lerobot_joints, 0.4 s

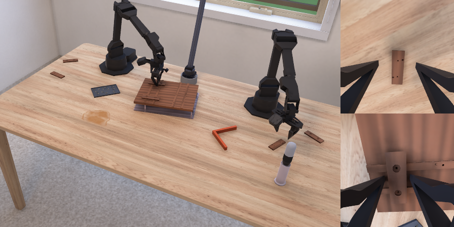R joints 68 12 105 0 64 -36, 203 -113 70, -1 -1 -100, 97 24 -1, 44. L joints -27 -2 127 -2 56 -55, 319 606 55, -3 1 -100, 48 87 0, 66. Camera 1721 614 1085, -74 -31 -59, -42 91 4
{"right_j1.pos": 68.0, "right_j2.pos": 11.7, "right_j3.pos": 105.3, "right_j4.pos": 0.4, "right_j5.pos": 63.7, "right_j6.pos": -36.0, "right_grip.pos": 67, "left_j1.pos": -26.8, "left_j2.pos": -1.8, "left_j3.pos": 126.6, "left_j4.pos": -1.6, "left_j5.pos": 56.3, "left_j6.pos": -55.0, "left_grip.pos": 100}

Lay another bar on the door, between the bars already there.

{"right_j1.pos": 67.9, "right_j2.pos": 10.8, "right_j3.pos": 104.4, "right_j4.pos": 0.0, "right_j5.pos": 65.8, "right_j6.pos": -35.8, "right_grip.pos": 67, "left_j1.pos": -26.8, "left_j2.pos": -1.8, "left_j3.pos": 126.6, "left_j4.pos": -1.6, "left_j5.pos": 56.3, "left_j6.pos": -55.0, "left_grip.pos": 100}
